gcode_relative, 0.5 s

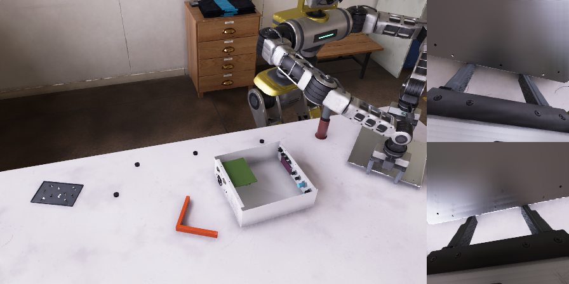R 564 -62 779, -4 6 -100, 86 50 -1, 84. L 422 183 776, 3 -6 -100, -86 -50 1, 84. Base. Camera 1049 -1040 1710, -66 38 -65, 50 87 0

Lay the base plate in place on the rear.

T1 G91 G1 X-1.0 Y-0.8 Z37.2
T2 G91 G1 X-0.6 Y0.0 Z37.8
